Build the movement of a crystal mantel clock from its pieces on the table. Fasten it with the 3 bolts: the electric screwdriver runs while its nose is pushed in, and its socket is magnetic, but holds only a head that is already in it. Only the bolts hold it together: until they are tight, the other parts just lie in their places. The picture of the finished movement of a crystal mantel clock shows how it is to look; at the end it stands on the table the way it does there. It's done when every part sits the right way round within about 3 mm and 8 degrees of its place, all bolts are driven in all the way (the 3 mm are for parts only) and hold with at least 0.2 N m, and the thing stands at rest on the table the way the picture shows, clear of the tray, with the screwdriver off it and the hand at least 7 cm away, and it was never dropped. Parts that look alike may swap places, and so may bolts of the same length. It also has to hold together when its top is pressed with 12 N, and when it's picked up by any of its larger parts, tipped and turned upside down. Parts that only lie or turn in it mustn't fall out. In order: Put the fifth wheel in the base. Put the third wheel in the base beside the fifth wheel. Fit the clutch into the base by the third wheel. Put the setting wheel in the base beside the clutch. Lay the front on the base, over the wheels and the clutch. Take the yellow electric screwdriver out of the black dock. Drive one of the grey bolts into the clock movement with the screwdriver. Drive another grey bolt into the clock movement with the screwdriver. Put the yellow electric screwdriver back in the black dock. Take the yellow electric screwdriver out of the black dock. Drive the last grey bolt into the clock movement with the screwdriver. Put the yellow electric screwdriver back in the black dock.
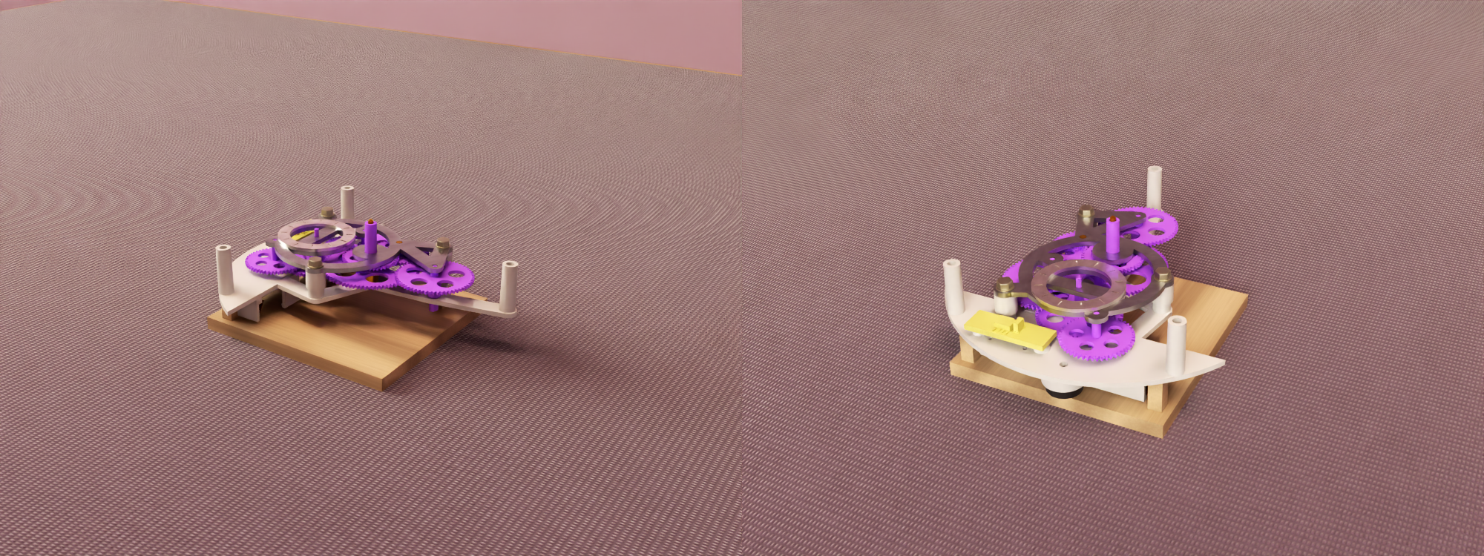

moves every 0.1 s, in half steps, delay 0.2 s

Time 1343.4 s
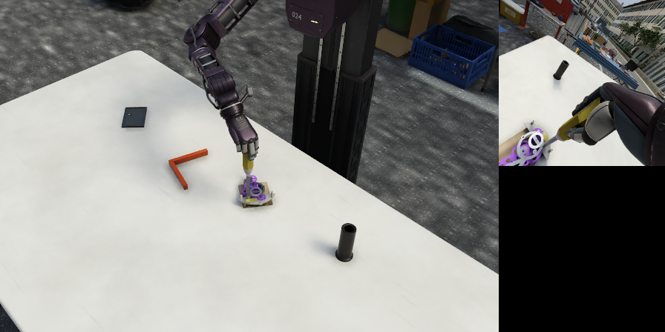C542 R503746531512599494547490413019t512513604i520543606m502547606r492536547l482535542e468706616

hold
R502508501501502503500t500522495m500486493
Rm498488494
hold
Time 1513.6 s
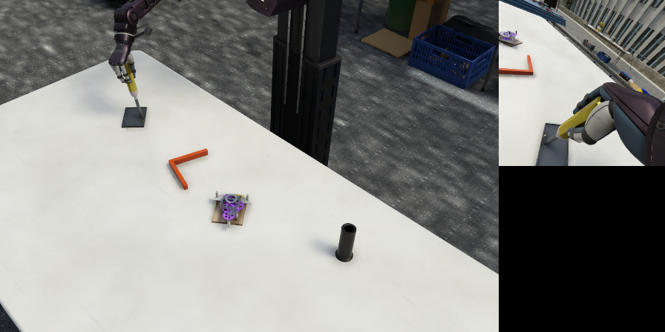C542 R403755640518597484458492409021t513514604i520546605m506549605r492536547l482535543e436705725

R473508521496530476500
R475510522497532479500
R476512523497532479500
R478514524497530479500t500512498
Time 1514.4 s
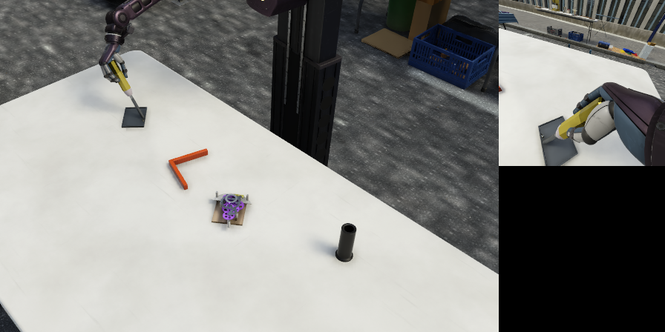C542 R392759647537587466424507435021t513514604i520546605m506549605r492536547l482535543e437707726

R488520530498530480500
R489522529498530480500
R493522531498530477500
R495524530498530477500t498512498
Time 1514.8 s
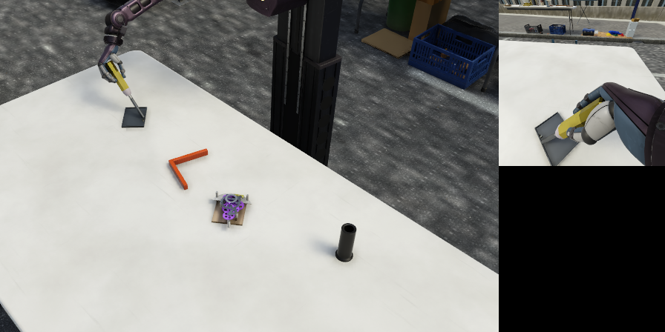C542 R389763653542579456415519452021t514514604i520546605m506549605r492536547l482535543e439708727

R495524530498528477500
R498526529498528477500
R501526529498528477500
R505526529498528477500e505502510
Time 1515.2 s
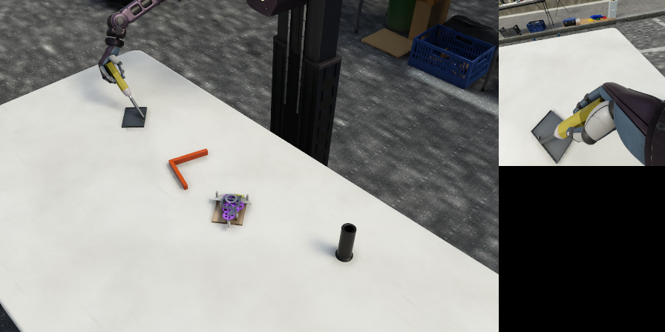C542 R388767659544571445410532469021t514514604i520547605m506549605r492536547l482535543e440709728

R508526529499528476500
R510528530499528476500
R514528527499528476500
R516526527499528476500t497511498
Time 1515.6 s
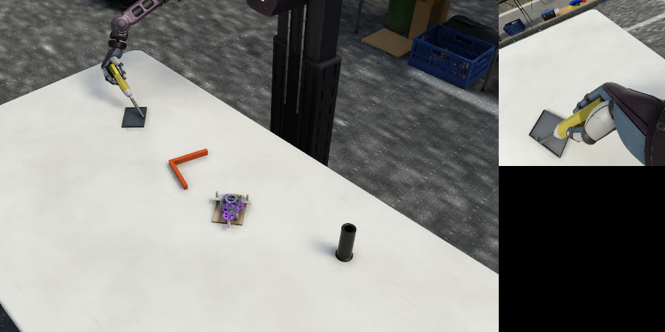C542 R388772664544561434413546485021t515514604i520547605m506549605r491537547l482535543e442710730

R519526526499528476500
R520524524497528475500t496511498
R522526525497528475500
R523524524497526475500
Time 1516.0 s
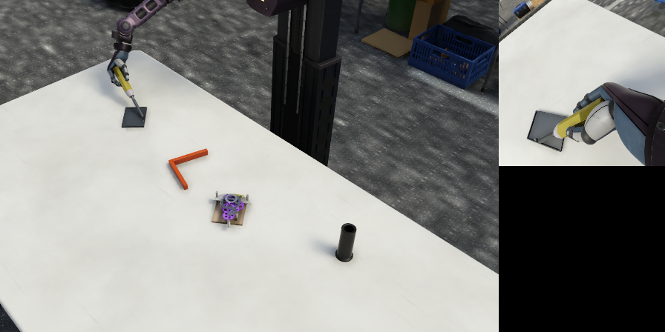C542 R390777670540552424421561501021t515514604i520547605m506549605r491537547l482535543e444711733

R525522520497526475500t495511498
R524518515498524477500
R516510501498514487500
R507504488
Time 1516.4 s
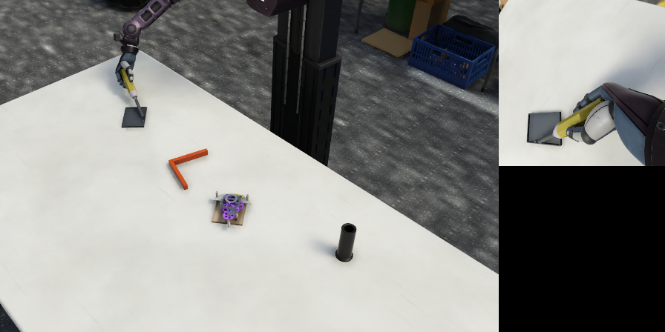C542 R394782674532543416434574512021t515514604i520547605m506549605r491537547l482535543e447712735

R502500482
R502500482
R502500482
R502500482t495511498
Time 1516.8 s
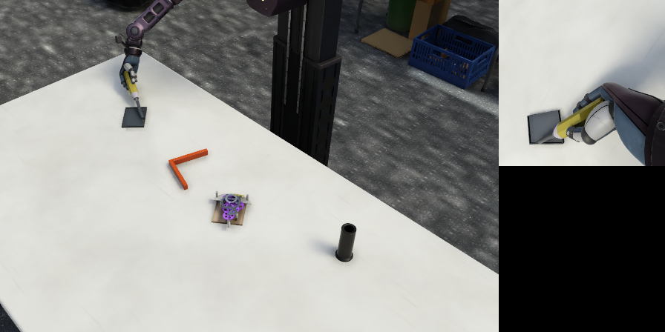C542 R395784673529540413440578516021t515514604i520547605m506549605r491537547l482535543e448713735

R502498485
R504498486
R504500490
hold
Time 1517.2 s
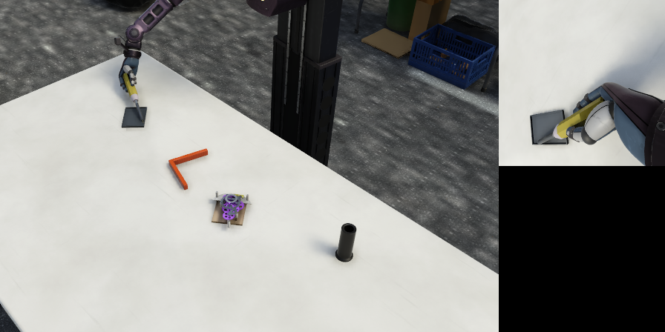C542 R395784670529540413440578515021t515514604i520547605m506549605r491537547l482535543e448714734

hold
hold
Rt494511498
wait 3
R502498497
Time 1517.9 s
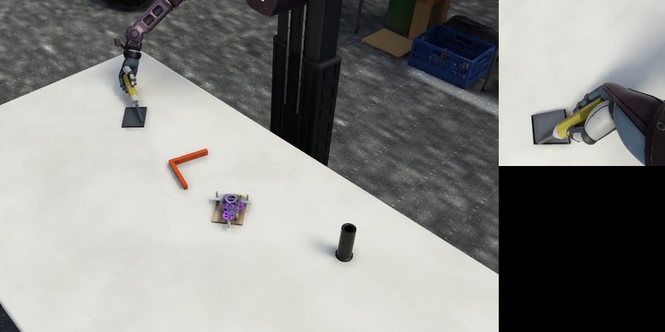C542 R395784669529540413440578516021t515514604i520547605m506549605r491537547l482535543e448714733

hold
R503498495
R504498493
R503498492
R503498492
R501498494
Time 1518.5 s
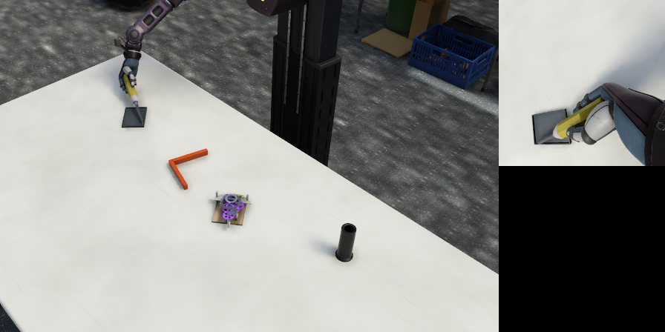C542 R396784668529540413440578516021t514514604i520547605m506549605r491537547l482535543e447714733

R501498494
R503498492
hold
R504498493
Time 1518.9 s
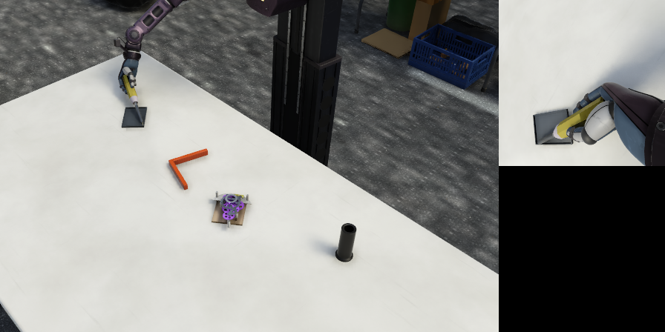C542 R395784667529540413440578516021t514514604i520547605m506549605r491537547l482535543e447714732

hold
R504500493
R504500493
R503498499500500500500
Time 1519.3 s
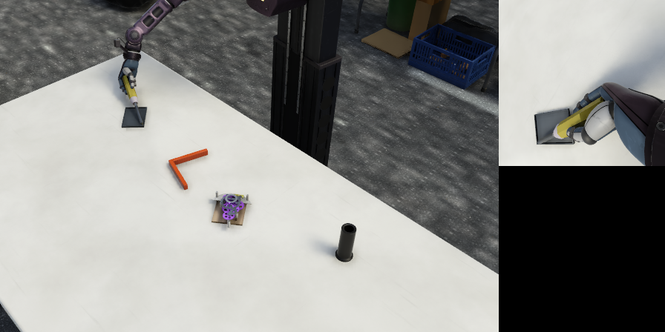C542 R396784666529540413440578516021t514514604i520547605m506549605r491537547l482535543e447714732

hold
hold
hold
hold
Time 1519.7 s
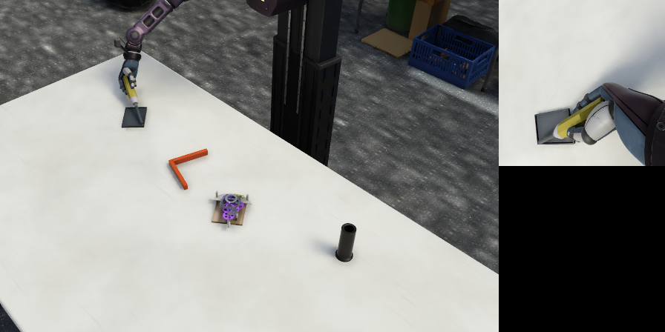C542 R396784666529539413440578515021t514514604i520547605m506549605r491537547l482535543e447714732

hold
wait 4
R504500498503498499500
R505500496
R504500493
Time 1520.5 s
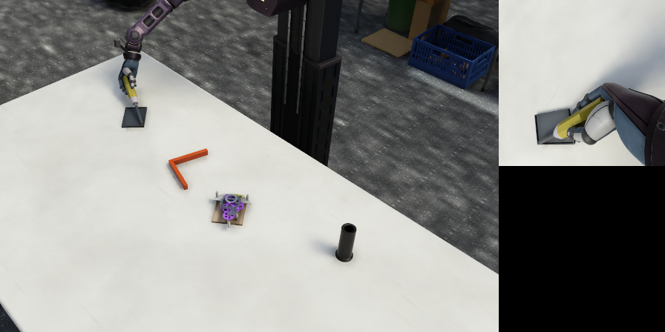C542 R396784666529539413440578516021t514514604i520547605m506549605r491537547l482535543e447714732

R505500492
R506502490
R507502488
R507502488
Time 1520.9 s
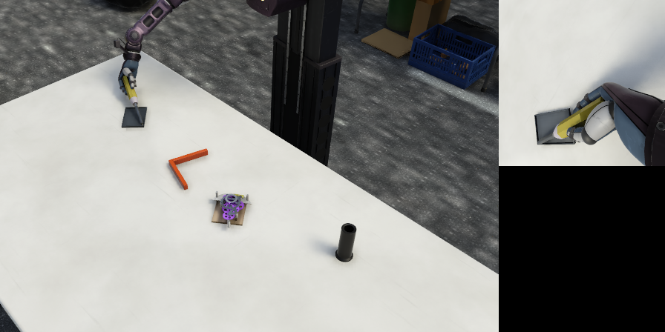C542 R396784666529540413440579516021t514514604i520547605m506549605r491537547l482535543e447714732

R512502489502500501500
R515502491502504501500
R520502494503508499500
R524502496503512499500
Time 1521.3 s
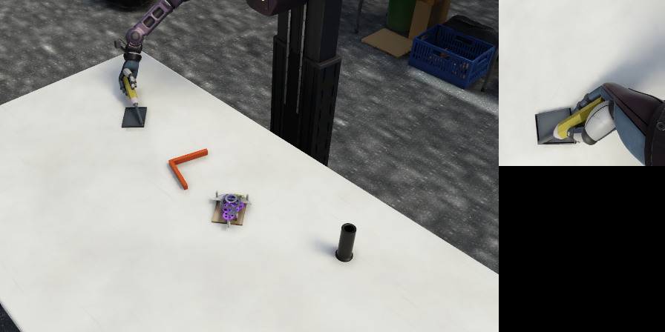C542 R396784665528540412440578516021t513514604i520547605m506549605r491537547l482535543e447715732

R525500497503514499500
R527500498500514500500
R527500498500514500500
R524502499500512500500
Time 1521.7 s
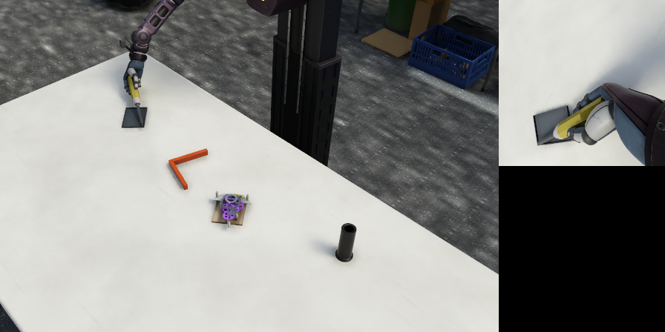C542 R399784666520540411442578522022t513514604i520547605m506549605r491537547l482535543e449713736

R517500496
R508498498
R504498498
R503498499
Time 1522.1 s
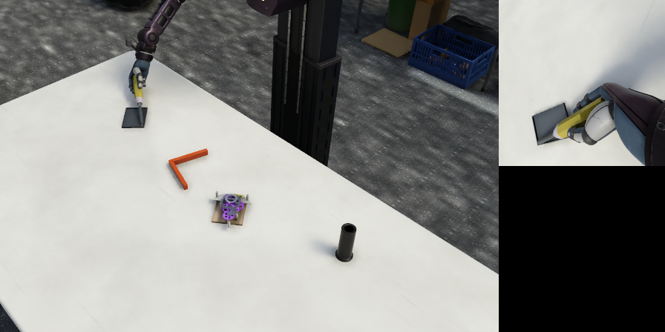C542 R402784667513539409444578526022t513514604i520547605m506549605r491537547l482535543e450711740

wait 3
Ri499495498
hold
hold
Rt497511498
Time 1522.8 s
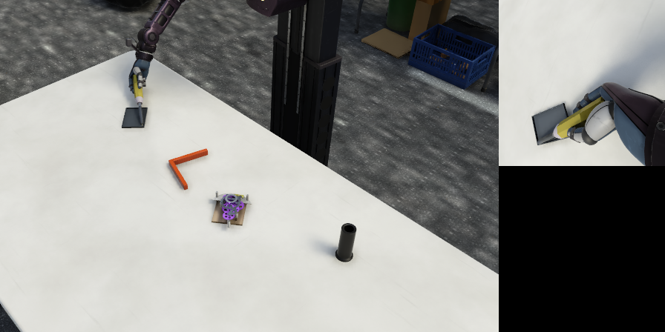C542 R402784667514539409444579526022t513514604i520547605m506549605r491537547l482535543e450711740

hold
R503496499
R502496504
R501494510
R500494514
R498488511503496502500
R492476505505490508500
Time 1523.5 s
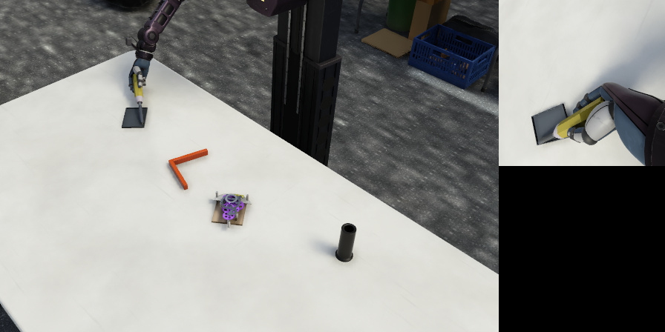C542 R402783668514539409444578526022t513514604i520547605m506549605r491537547l482535543e450711741

R485466498505486510500
R484462495504482512500
R485462493506482513500
R486468492506482513500t500510499
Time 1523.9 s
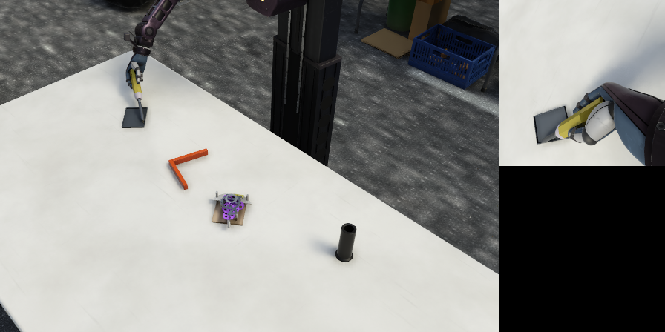C542 R400779670517543411438575524021t511514604i520547605m506550605r491537547l482535543e449708742

R486472489504484512500
R487476487503484514500t502511499
R487478487503484514500
R488478485503482514500
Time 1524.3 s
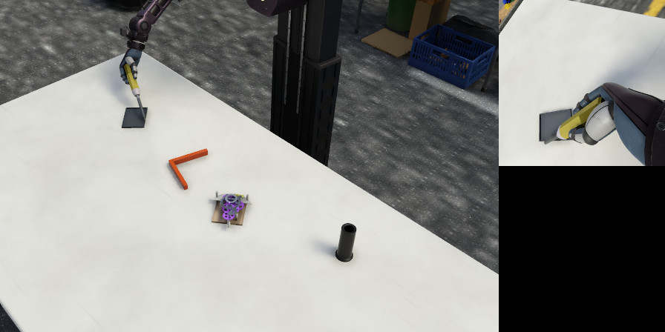C542 R397774668524548415429568519022t510514604i520546605m506550605r492537547l482535543e447705742

R488480485504482512500t502511498
R489480484504484512500
R491482485504484512500t502511498
R489480484503484514500
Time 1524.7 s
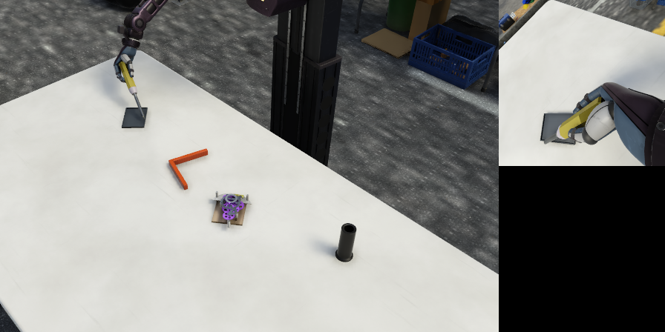C542 R394770666529552420422561512021t511514604i520546605m506550605r492537547l482535543e445705741

R489480484503484514500t502511499
R492480483503484514500
R492480483504482512500t503511499m499491496
R492480483504482512500
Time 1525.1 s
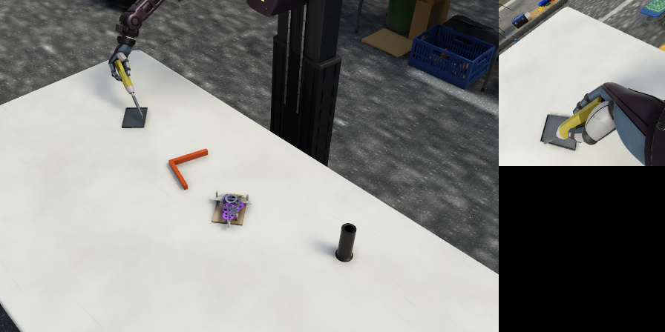C542 R392767663532557425415553504021t512514604i520546605m506550605r492537547l482535543e443704739

R492480483503484514500
R494482482503484514500t502511498
R494482482504484512500
R494482482504482512500
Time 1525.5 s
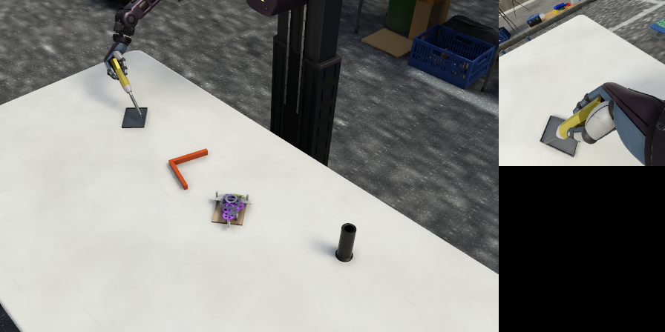C542 R390764660535562430411545495021t513514605i520547605m505549605r492537547l482535543e442704736

R494482482503482514500t501511498
R494484482503482514500
R494484482504484512500
R494484482504484512500
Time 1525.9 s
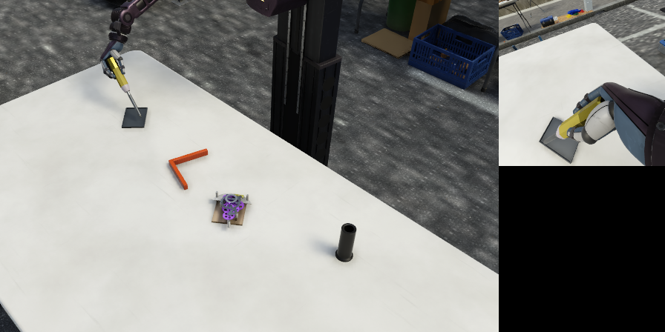C542 R389761657538568437408537485021t513514604i520547605m505549605r492537547l482535543e440704734

R494484482503484514500
R496484481503482514500
R496484481504482512500
R496484481503482511500
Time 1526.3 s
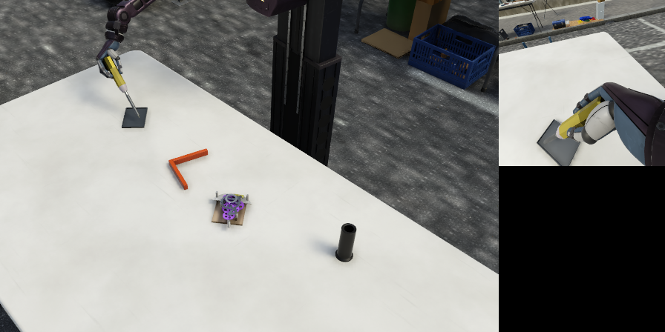C542 R387759654538573443408530476021t513514604i520547605m505549605r492537547l482535543e438704731

R497484482503484511500
R498484480503484511500
R500484481503482514500
R500484481503482514500
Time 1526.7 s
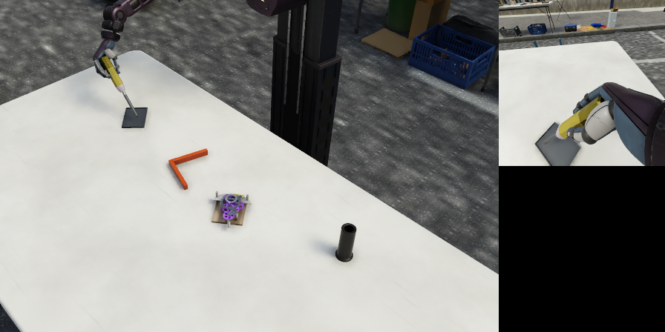C542 R386757650539577449409523466021t513514604i520547605m505549605r492537547l482535543e436704728

R499486483504482512500
R497486482503484511500
R499488483503482511500
R501488484503482514500e491492488
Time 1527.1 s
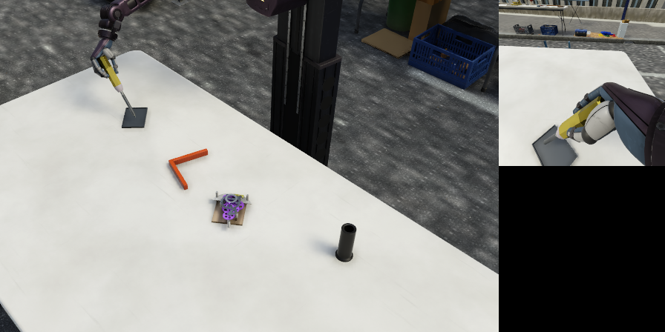C542 R385754647538582456412516455021t513514604i520547605m505549605r492537547l482535543e435703725

R502488482503482514500
R500486481503484514500
R502486482503484511500
R502486482503482511500
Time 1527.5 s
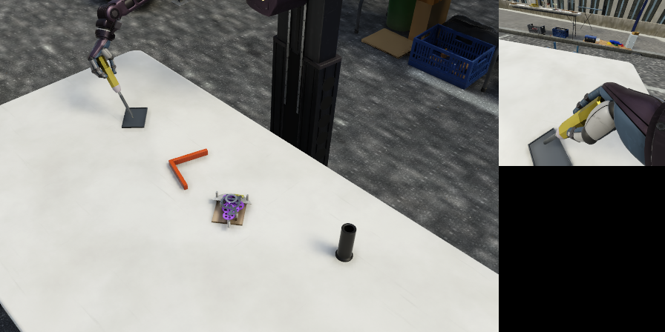C542 R384753644535586462417510445021t513514604i520547605m505549605r492537547l482535543e433702722

R501488484503482511500
R501488484504482512500
R502490485504482512500
R502488485502482513500
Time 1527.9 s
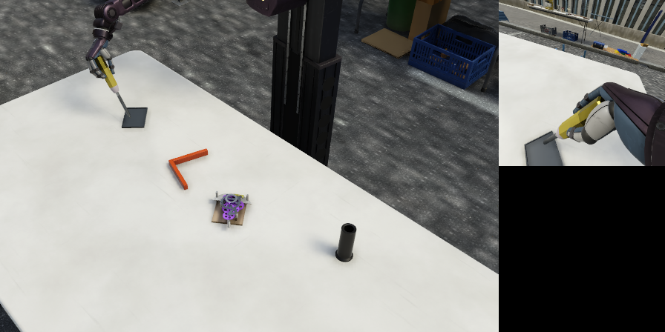C542 R384751641532589468424505435021t513514604i520547605m505549605r492537547l482535543e432702719

R502490485502482513500
R503490483503482511500
R505490484503482511500
R504490486503482511500
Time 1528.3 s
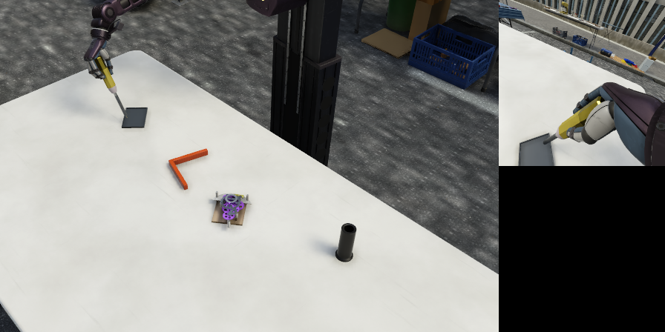C542 R384750638528592474432500426021t513514604i520547605m505549605r492537547l482535543e431702716

R505490489502484513500
R507490488503484514500t500511498
R508492486504482512500
R508492486503482511500
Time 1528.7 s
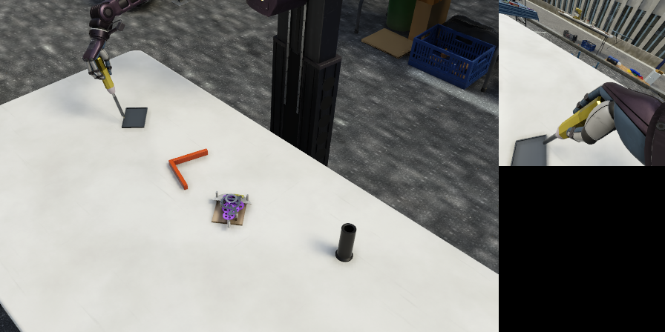C542 R384748635524595478442496419021t514514604i520547605m505549605r492537547l482535543e430701713

R509494489503482511500
R510494492502482513500m500493497
R510494492502482513500i499497499
R511494493503482511500
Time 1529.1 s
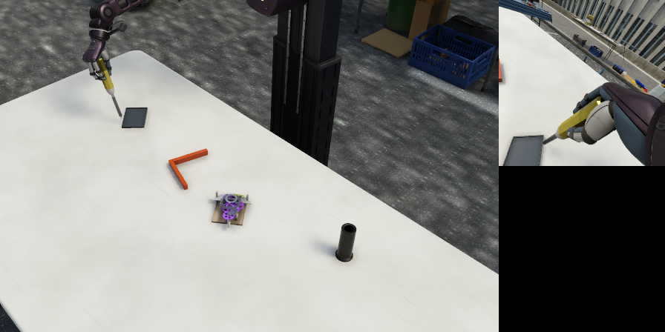C542 R385748633518597483453493412021t514514604i520547605m505549605r492537547l482535543e430701711

R512496491503482511500
R514496490503482511500m499492496
R518496490503480514500
R524496491503474518500
